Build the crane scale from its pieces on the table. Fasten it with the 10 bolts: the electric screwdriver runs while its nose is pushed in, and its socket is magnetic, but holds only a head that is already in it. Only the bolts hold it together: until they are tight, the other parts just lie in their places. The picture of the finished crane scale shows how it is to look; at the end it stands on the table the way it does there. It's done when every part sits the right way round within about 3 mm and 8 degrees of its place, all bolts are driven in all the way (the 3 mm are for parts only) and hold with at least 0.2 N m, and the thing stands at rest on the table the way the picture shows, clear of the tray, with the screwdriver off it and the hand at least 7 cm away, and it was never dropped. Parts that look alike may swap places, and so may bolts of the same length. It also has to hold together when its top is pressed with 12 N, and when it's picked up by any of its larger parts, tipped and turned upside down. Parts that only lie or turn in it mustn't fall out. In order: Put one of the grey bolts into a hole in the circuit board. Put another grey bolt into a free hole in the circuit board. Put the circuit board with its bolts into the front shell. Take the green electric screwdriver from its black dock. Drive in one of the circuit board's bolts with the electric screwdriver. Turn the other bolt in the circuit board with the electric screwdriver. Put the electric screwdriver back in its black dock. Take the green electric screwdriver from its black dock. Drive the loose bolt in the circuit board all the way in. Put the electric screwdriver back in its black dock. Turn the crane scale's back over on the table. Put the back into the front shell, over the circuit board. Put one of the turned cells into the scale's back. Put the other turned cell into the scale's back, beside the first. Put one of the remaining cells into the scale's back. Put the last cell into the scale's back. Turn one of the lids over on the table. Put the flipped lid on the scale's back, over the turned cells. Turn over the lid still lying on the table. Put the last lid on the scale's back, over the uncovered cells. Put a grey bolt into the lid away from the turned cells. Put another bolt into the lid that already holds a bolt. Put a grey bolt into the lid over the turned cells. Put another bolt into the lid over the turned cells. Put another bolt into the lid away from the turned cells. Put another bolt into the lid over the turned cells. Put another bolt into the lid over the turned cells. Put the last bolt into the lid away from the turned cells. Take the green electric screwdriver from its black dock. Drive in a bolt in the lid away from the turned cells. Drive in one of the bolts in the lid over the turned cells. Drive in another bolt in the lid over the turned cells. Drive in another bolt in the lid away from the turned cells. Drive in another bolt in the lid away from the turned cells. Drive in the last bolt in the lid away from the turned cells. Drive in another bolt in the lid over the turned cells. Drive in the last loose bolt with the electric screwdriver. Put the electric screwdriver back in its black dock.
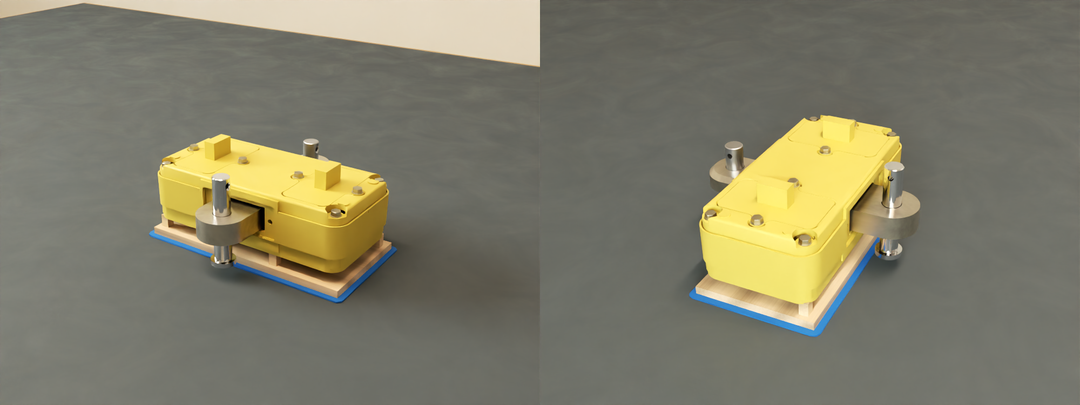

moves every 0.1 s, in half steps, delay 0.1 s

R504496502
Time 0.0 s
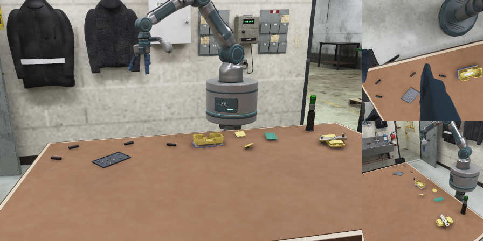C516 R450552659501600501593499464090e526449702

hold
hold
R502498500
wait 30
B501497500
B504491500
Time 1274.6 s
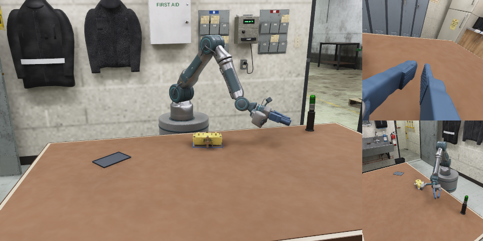C516 R635611609588530463460502408013e540515676

B491519500
B495510500
hold
hold
hold
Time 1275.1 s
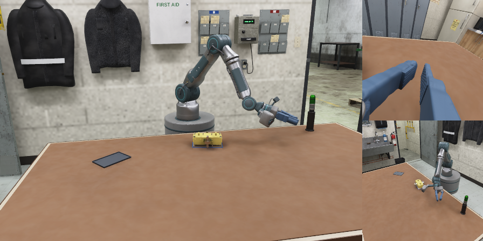C516 R645610609588530463460502408013e550515677

hold
hold
hold
hold
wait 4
R498492504
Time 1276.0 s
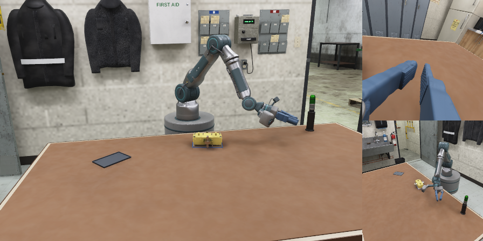C516 R645611609588530463460502408013e550515677

R498484506498498500500
R497472512492492500503
R495464528482480501500
R490458548470466502509
R484462569458450504500
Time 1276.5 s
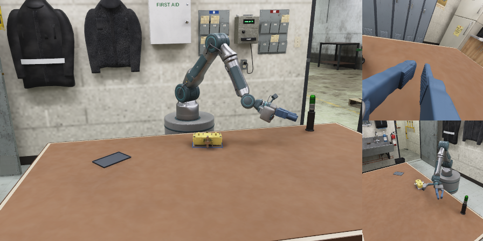C516 R644605613591528469470493405023e548513678

R484470583450438503506
R486472587444434503500
R488472587440432503507
R492476586438432503500
R496478580438432503507
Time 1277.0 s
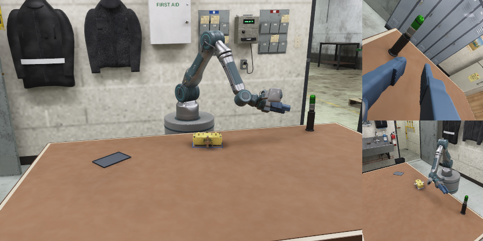C516 R640597634596526509522447418034e541509679

R502480574438432503500
R510480571438434501507
R517480567438436501500
R523478559436438503507
R532478550436438503500
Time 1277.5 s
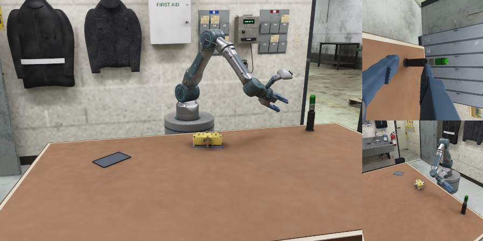C516 R643593652579543542554418482054e542507682

R542480544436440503505
R550482537436442503500
R558480531434444503500
R567480521434446505500
R577480516432448505500
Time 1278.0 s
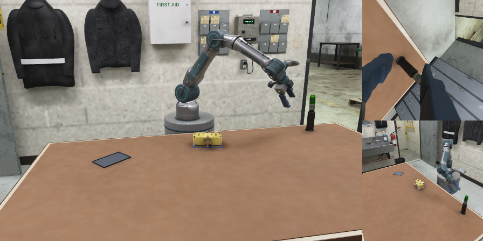C516 R653589661556570545548429552058e550508689

R587480512432450507500
R592478509432452507500
R588480504436458507500
R574482500444466505500
R552484501460476504500
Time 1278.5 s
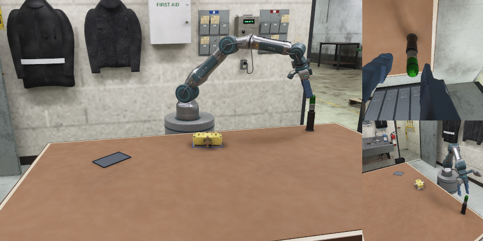C516 R678584663535593511512484598058e567517696

R530488500476486501500
R512494499488494499500
hold
R498498502
hold
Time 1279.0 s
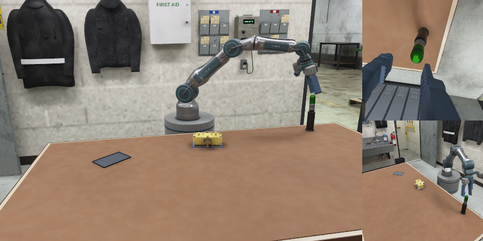C516 R684583663533594499503500600058e574521699

hold
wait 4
R498502500
R496512498
R496528498
R494544500
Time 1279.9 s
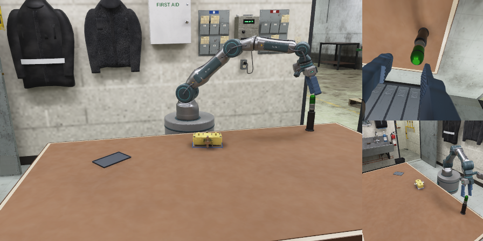C516 R684585663533594499503500600058e574521699

R494554502
R494556500
R496554500
R498550502
R498542502500500500488
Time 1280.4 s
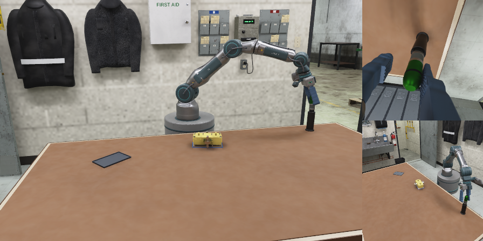C516 R683600662533594499503500600058e574522699

R498530498
R496520496500500500480
R498508496
R500502498500500500462
hold
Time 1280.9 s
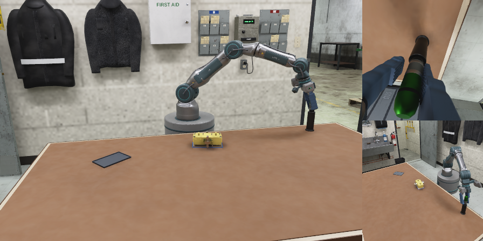C516 R683606662533594499503500600037e575523698

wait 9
R500496500
R498488500
R498476500
R498458500
R496444500
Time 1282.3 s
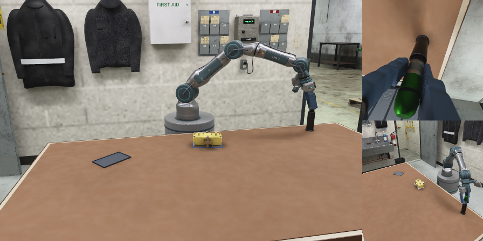C516 R683604661533594500503499600029e575523698

R496432498
R496420498
R498414498
R500414502
R502424504
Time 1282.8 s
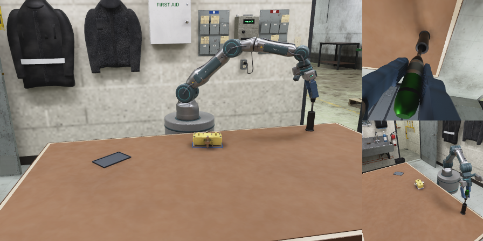C516 R682587661533594499503500600029e573521698

R502442506
R500462504
hold
R498492502
hold
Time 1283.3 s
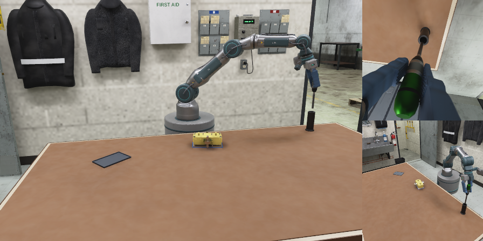C516 R683575661533594499503500600029e574522698

hold
hold
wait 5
R490496499500502498500
R476498493500504498500
R455498486500506500500
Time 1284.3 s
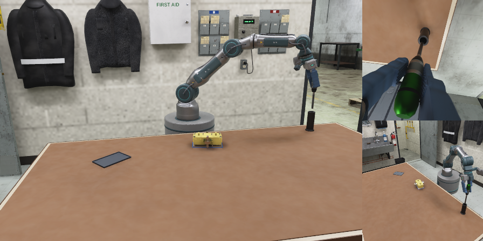C516 R682575661534594499504499600029e573521698

R431498478498510500500
R411498471498512500500
R403498471500514502500
R401502469500514502500
R399506469500514502500
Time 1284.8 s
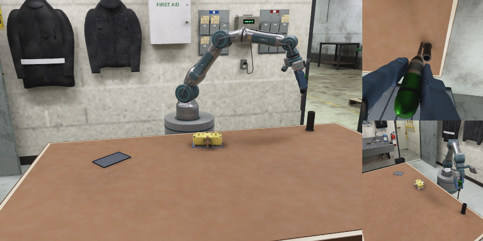C516 R662576654534594496514499599029e558508700

R397508469500514502500
R398508467500514502500
R400506467500514502500
R397504469500516502500
R397502471500516502500
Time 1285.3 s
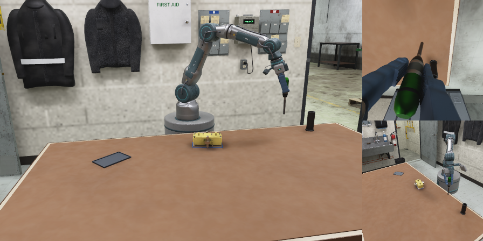C516 R636578645533594492526499597029e540499703

R397502469500514502500
R400502467500514502500
R401504469500516502500
R401502469498516502500
R402502467498516502500
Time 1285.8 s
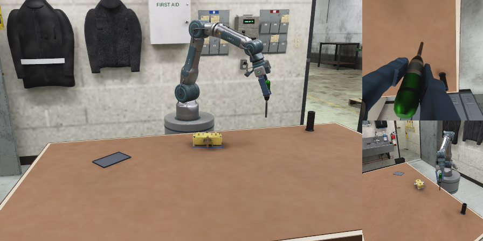C516 R610580636531594488539499592029e526494708

R400500467500514502500
R398500467500516504500
R398500465500516504500
R400502463500516502500
R402506463500516502500
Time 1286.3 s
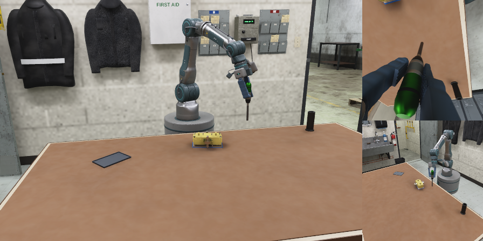C516 R584582627528595484552499586029e516491712

R402508467498516502500
R401504469498516502500
R399498469500514502500
R407498471500514502500
R419504476500512504500
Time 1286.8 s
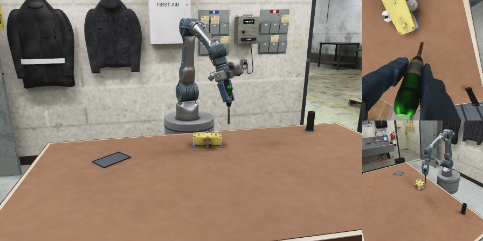C516 R558583617526595481563498578029e510491714

R441510485498510504500
R464510492
R484506497
R494500500
R498498502500502500500
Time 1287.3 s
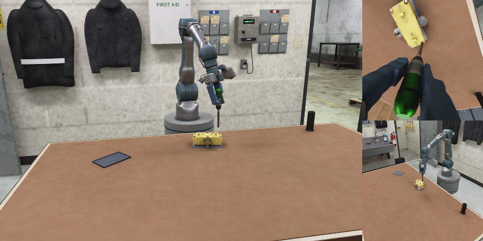C516 R547586614524595479567500574029e509490714

hold
R500494502500500500500
hold
hold
hold
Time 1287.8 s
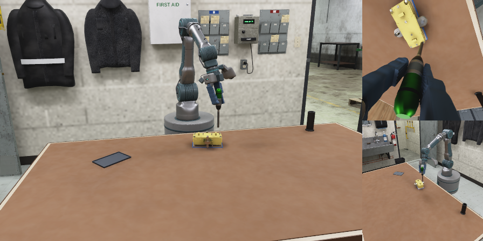C516 R547586614524595479567500574029e509491714

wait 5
R500498504
R502502502
R502504502
R502504502
R504504504
R504506504
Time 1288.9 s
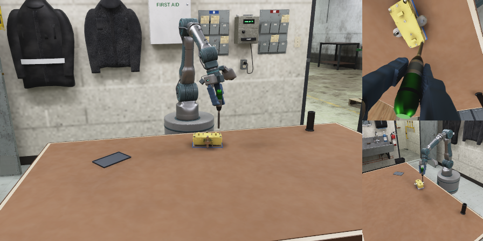C516 R548588614524595479567500574029e509491713

R502506504
R502506504
R502504502
R502506502
R502506502
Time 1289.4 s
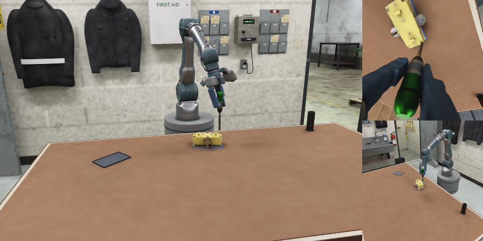C516 R549590614524595479567500574029e510491712

R504506502
R502504502
R500504502
R500502504
R502500502
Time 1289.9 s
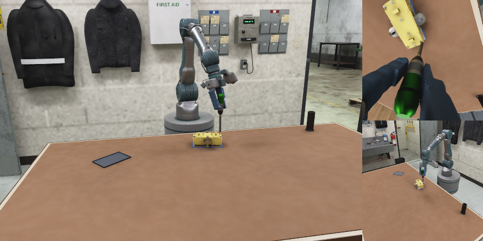C516 R550593614524595479567500574029e510491711

R502498502
R500500502
R498502502
R500496502
R500496502
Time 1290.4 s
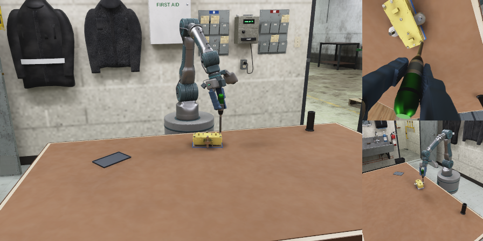C516 R550593614523595479567500574029e510491710

hold
hold
hold
hold
hold
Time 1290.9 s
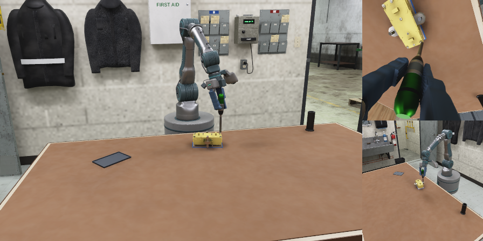C516 R550593614524595479567500574029e510491710

hold
R498498502
R496498502
R496500502
R496500500
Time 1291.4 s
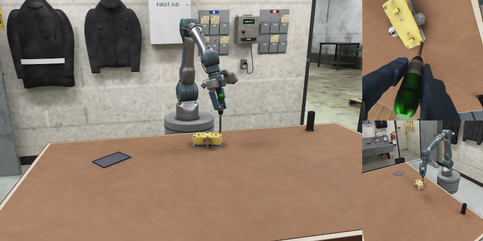C516 R550593614524595479567500574029e510491710

hold
R498498500
R498498500
hold
R498498502
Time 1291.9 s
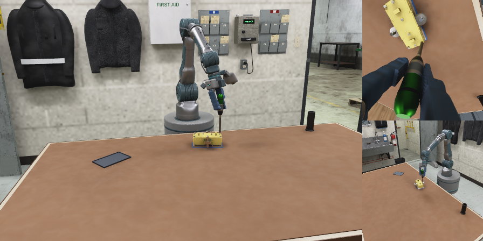C516 R550593613523595479567500574029e510491710

hold
hold
hold
hold
hold
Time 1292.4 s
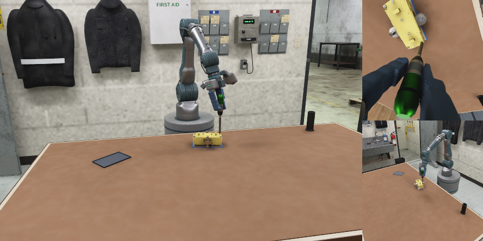C516 R550593613524595479567499574029e510491710

hold
R498500504
R498506504
R498510502
R498514502
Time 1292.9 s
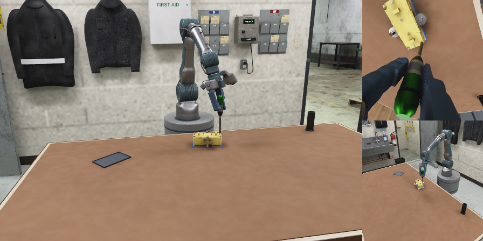C516 R550594613524595479567500574029e510491710

hold
hold
hold
R498508502
R498510504
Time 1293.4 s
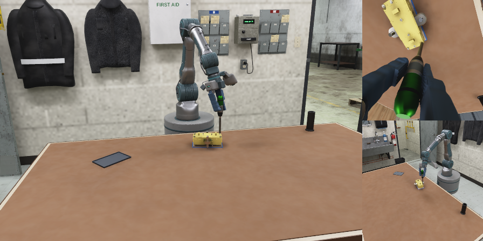C516 R550595613524595479567499574029e511491709

hold
hold
hold
hold
hold
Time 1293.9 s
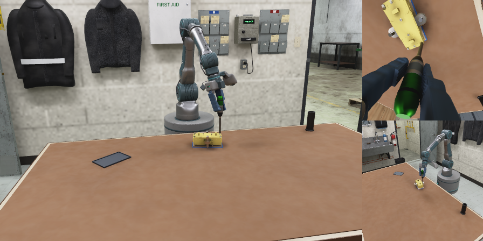C516 R549595613524595479567499574029e511491709

hold
R500510502
hold
hold
hold
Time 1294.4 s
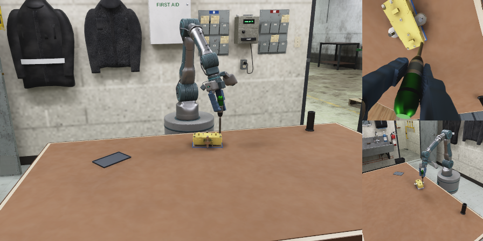C516 R550595613524595479567499574029e511491709

hold
hold
hold
hold
R498510504
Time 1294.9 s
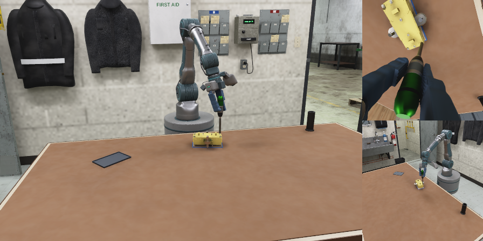C516 R550595613524595479567499574029e511491709

hold
hold
hold
hold
hold
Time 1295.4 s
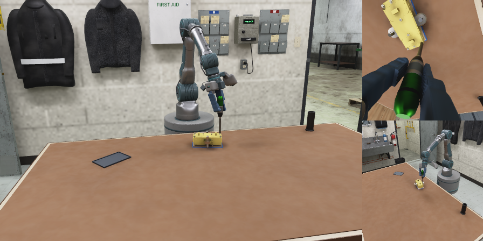C516 R550595613524595479567500574029e511491709

R498510502
hold
hold
hold
hold
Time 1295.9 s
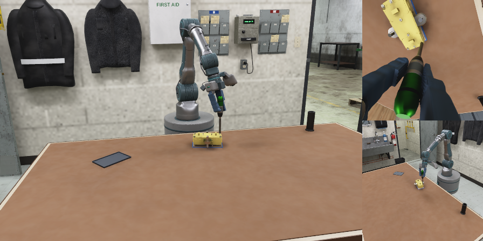C516 R550595613524595479567499574029e511491709

hold
hold
R498510502
hold
hold
